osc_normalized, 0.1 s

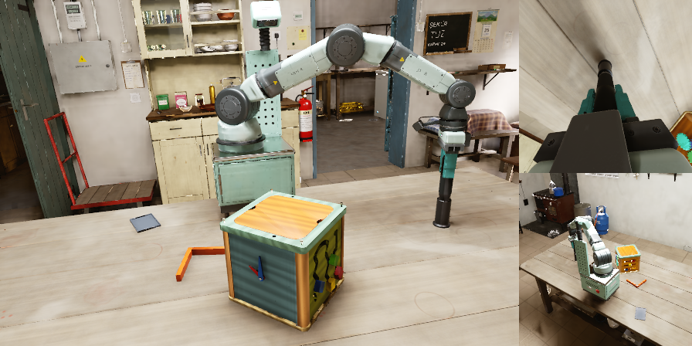R 260 537 173, 0 -1 -100, 91 -42 0, 35. Camera 1130 -139 536, -94 14 -33, 16 98 -6

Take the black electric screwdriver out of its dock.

[-0.001, -0.002, 0.089, 0.000, 0.000, 0.000, 0.47]
